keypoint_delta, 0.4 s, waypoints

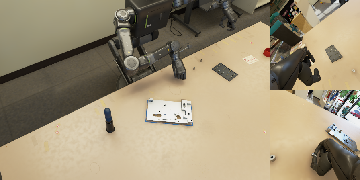R 312 1046 985, 20 98 4, 22 0 -98, 1, tips 18 34 106, 18 57 108, 6 44 69, -10 41 61, -21 40 55. L 588 821 1196, 0 100 0, -68 0 73, 12, tips 18 -28 106, 18 -66 108, 6 -44 74, -10 -40 66, -22 -39 59. Base. Camera 1057, 0 77 64, 100 0 0

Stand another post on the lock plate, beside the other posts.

R511453472454506484454506494t500502499i500498499m500500501r500500500l501499500 L500500501503500496497500503t500500500i500500500m500500500r500500500l500500500 B500500500
